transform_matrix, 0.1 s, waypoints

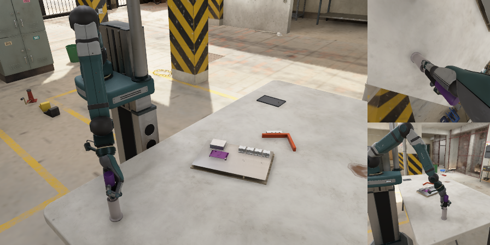R 375 512 135, 80 32 -51, -60 44 -67, 0, tips 73 88 82, 23 65 95, 5 50 77. Base. Camera 683 1269 815, -59 -65 -48, -73 68 -4
matrix: -0.006 -0.601 0.799 0.375 -0.840 0.437 0.322 0.512 -0.543 -0.670 -0.507 0.135; gripper: 0.000; thumb: 0.073 0.088 0.082; index: 0.023 0.065 0.095; middle: 0.005 0.050 0.077
base: 0.000 0.000 0.000

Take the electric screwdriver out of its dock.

matrix: -0.019 -0.596 0.803 0.377 -0.832 0.455 0.318 0.513 -0.555 -0.662 -0.504 0.134; thumb: 0.064 0.096 0.080; index: 0.023 0.061 0.091; middle: 0.005 0.049 0.073
base: 0.000 0.000 0.001
